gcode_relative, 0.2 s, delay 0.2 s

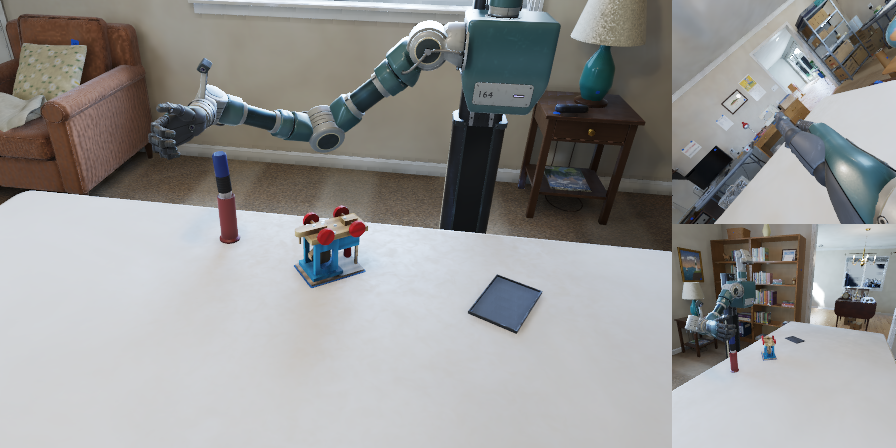R 467 -617 268, 77 63 -9, 64 -77 7, 0, tips 65 94 81, 23 81 107, 5 83 111, -13 78 105, -32 68 91. Base. Camera 1398 -189 662, -85 -13 -51, -16 99 1

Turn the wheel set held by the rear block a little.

G91 G1 X0.0 Y0.0 Z0.0 A0.0 B0.0 C0.0 S65.4
M100 (thumb) -41.8 -39.3 7.0
M100 (index) -2.1 2.9 0.7
M100 (middle) 0.4 -9.8 -16.2
M100 (ring) 1.6 -12.4 -20.3
M100 (little) 5.4 -15.0 -18.1
